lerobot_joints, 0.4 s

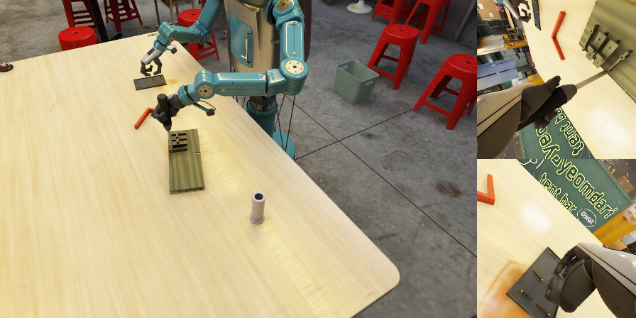R joints 25 24 -25 114 6 -85 38, 515 -213 35, 3 -1 -100, 99 -13 3, 4, tips 18 33 107, 18 60 108, 7 44 74. L joints 65 59 -57 89 74 -33 -79, 673 345 176, 81 26 -52, -21 96 16, 0, tips 65 -96 79, 21 -35 77, 4 -33 69. Torso joints 254. Base. Camera 839 1181 833, -36 -61 -71, -87 50 1
{"right_j1.pos": 25.2, "right_j2.pos": 23.8, "right_j3.pos": -24.8, "right_j4.pos": 114.2, "right_j5.pos": 5.8, "right_j6.pos": -85.3, "right_j7.pos": 37.6, "right_grip.pos": 4, "right_thumb_x.pos": 17.6, "right_thumb_y.pos": 33.3, "right_thumb_z.pos": 106.6, "right_index_x.pos": 18.4, "right_index_y.pos": 60.5, "right_index_z.pos": 108.1, "right_middle_x.pos": 6.6, "right_middle_y.pos": 43.7, "right_middle_z.pos": 74.5, "left_j1.pos": 65.5, "left_j2.pos": 58.7, "left_j3.pos": -57.1, "left_j4.pos": 88.8, "left_j5.pos": 74.1, "left_j6.pos": -32.6, "left_j7.pos": -78.9, "left_grip.pos": 0, "left_thumb_x.pos": 65.4, "left_thumb_y.pos": -96.2, "left_thumb_z.pos": 78.5, "left_index_x.pos": 21.3, "left_index_y.pos": -34.8, "left_index_z.pos": 77.5, "left_middle_x.pos": 4.4, "left_middle_y.pos": -32.8, "left_middle_z.pos": 68.6, "t1.pos": 254.2, "forward.pos": 0.0, "left.pos": 0.0, "turn_left.pos": 0.0}

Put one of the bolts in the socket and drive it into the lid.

{"right_j1.pos": 25.3, "right_j2.pos": 23.7, "right_j3.pos": -24.9, "right_j4.pos": 114.1, "right_j5.pos": 5.8, "right_j6.pos": -85.4, "right_j7.pos": 37.6, "right_grip.pos": 4, "right_thumb_x.pos": 17.6, "right_thumb_y.pos": 33.5, "right_thumb_z.pos": 106.6, "right_index_x.pos": 18.9, "right_index_y.pos": 60.3, "right_index_z.pos": 107.6, "right_middle_x.pos": 6.6, "right_middle_y.pos": 43.7, "right_middle_z.pos": 74.6, "left_j1.pos": 65.0, "left_j2.pos": 58.7, "left_j3.pos": -57.3, "left_j4.pos": 88.7, "left_j5.pos": 73.7, "left_j6.pos": -32.0, "left_j7.pos": -78.9, "left_grip.pos": 0, "left_thumb_x.pos": 64.7, "left_thumb_y.pos": -95.6, "left_thumb_z.pos": 79.9, "left_index_x.pos": 21.4, "left_index_y.pos": -35.5, "left_index_z.pos": 70.4, "left_middle_x.pos": 4.7, "left_middle_y.pos": -36.5, "left_middle_z.pos": 60.7, "t1.pos": 254.1, "forward.pos": 0.1, "left.pos": 0.0, "turn_left.pos": 0.0}
